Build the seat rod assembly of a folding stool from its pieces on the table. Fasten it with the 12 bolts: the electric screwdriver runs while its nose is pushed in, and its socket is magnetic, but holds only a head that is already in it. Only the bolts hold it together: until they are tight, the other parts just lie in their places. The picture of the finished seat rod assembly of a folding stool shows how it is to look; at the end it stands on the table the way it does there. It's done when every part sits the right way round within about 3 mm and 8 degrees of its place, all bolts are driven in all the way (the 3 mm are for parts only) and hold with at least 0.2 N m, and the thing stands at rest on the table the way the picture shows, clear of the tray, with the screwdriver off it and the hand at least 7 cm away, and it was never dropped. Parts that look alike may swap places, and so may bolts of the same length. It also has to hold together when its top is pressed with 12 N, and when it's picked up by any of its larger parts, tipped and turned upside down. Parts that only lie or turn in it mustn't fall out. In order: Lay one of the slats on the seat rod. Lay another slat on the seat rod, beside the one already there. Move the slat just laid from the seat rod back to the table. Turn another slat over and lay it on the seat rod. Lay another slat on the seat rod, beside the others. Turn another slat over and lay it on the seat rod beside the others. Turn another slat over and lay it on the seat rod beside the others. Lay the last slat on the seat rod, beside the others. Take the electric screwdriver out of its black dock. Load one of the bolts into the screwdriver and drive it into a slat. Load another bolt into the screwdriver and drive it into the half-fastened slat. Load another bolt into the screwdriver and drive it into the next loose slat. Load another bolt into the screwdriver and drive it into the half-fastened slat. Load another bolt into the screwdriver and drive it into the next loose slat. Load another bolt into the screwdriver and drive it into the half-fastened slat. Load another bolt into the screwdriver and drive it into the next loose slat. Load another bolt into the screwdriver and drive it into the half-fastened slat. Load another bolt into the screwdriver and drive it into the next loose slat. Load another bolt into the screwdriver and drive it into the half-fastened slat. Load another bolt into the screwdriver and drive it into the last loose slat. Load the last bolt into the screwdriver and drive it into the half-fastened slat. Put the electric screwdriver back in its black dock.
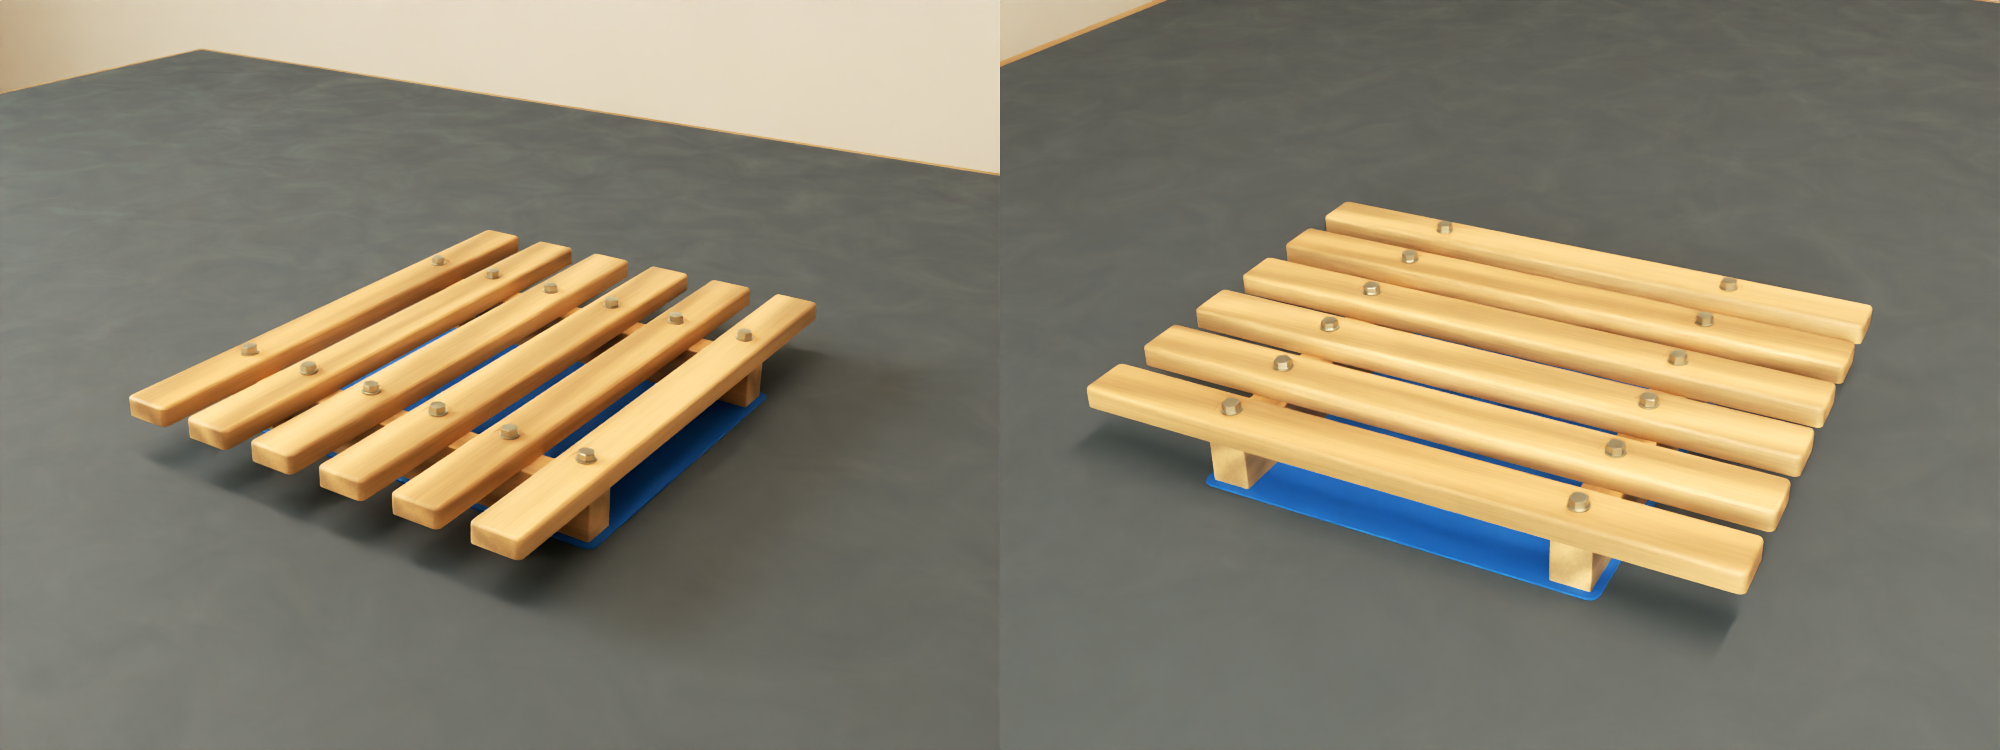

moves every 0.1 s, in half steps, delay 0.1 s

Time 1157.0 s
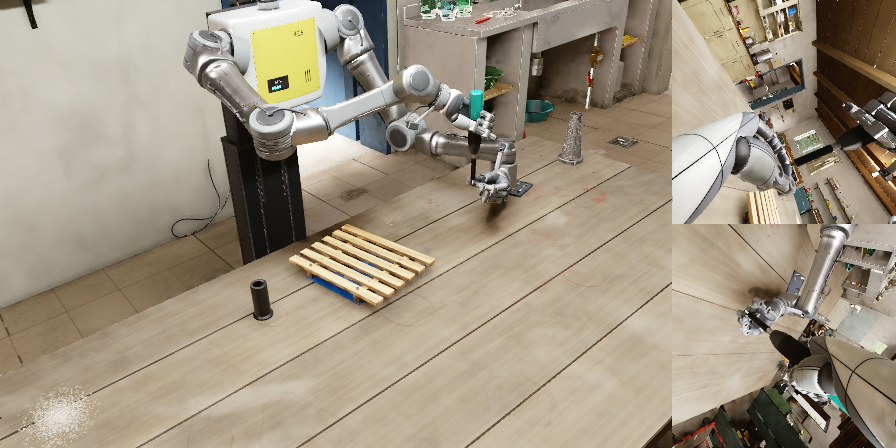C530 R585636584576537446535546581000t525580621i525584603m506548580r488546577e454621576 L575677594413472459457501590000t519456622i521442623m507452568r489454560e543675697

Lt499508500i499493500m500501506r500501506
Li498495500m500502508r500501506
Li499497500m500501507r500501506
Lm499500506r500501505
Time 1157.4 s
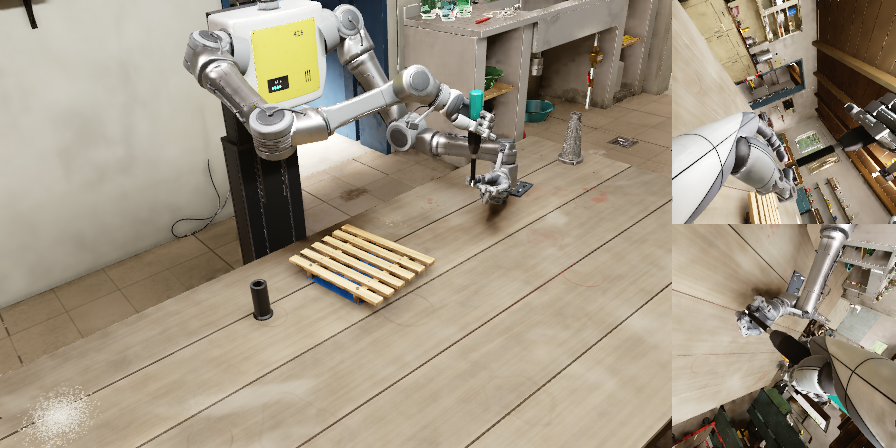C530 R585636584576537446535546581000t525580621i525584603m506548580r488546577e454621576 L576677594413472459457501590002t518463622i520436623m507453572r489455564e543675697

Lr500501504
Lr500501503
Lm500499502
hold
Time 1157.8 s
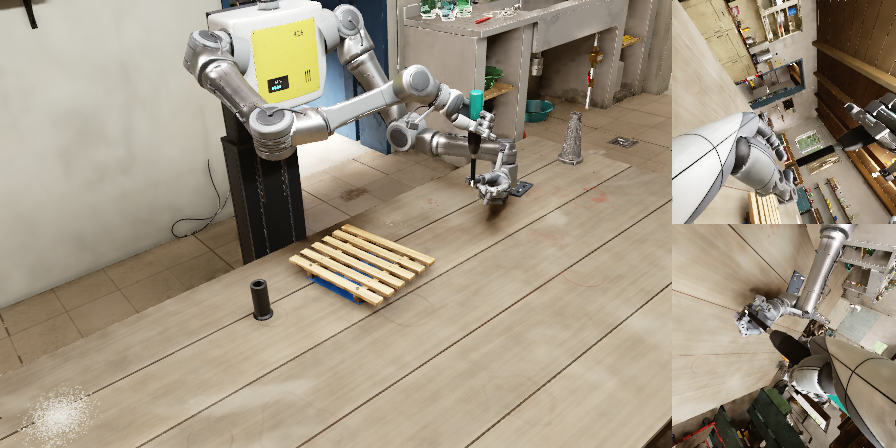C530 R585636584576537446535546581000t525580621i525584603m506548580r488546577e454621576 L576677594413472459457501590005t517465622i519434623m507453580r489457571e543675697

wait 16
R494496501 L499498502
R488494500 L509502508
R480492494 L524506518t500498500
R471490486 L541510536505500492500t501496500i500504500
